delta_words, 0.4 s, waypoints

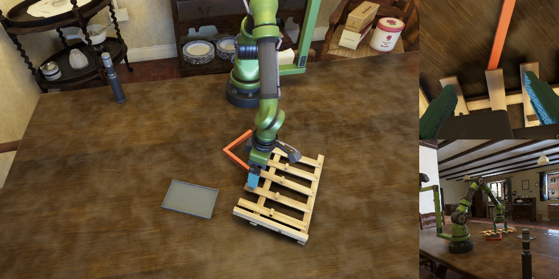R 118 706 504, -4 100 1, 41 0 91, 94. Camera 1508, -3 74 67, 100 4 0

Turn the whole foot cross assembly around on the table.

R left 2 down 4 away 4 tipaway 1
